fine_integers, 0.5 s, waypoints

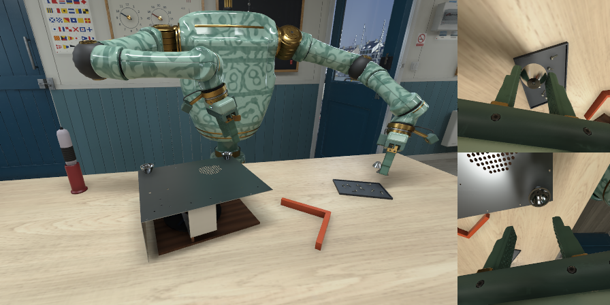R 367 -53 186, -15 33 -93, -95 -30 4, 52. L 444 438 59, 15 -31 -94, 65 -68 33, 35. Base. Camera 974 -166 364, -92 16 -35, 18 98 -1
36713,-5268,18627,-23424,17417,4761,5186,44442,43791,5873,26006,10156,431,3526,0,0,0

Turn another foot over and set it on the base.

40390,-4070,20398,-18386,18582,11306,5186,45348,25940,12012,19993,10768,-556,3298,-1,6,0
